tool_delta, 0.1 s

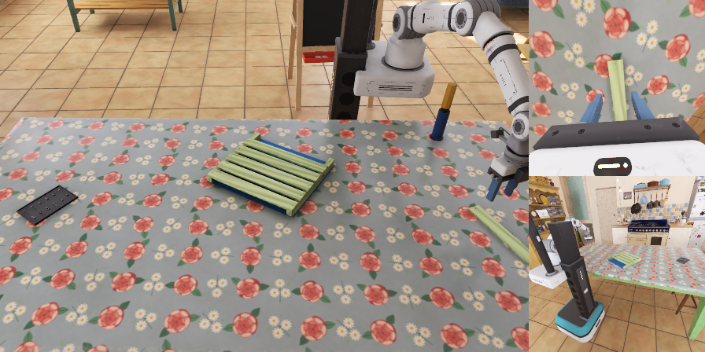R 652 804 890, -1 100 0, 93 1 36, 52. Base. Camera 1672, 0 64 77, 100 0 0

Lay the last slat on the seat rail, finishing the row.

R495501541500500499500
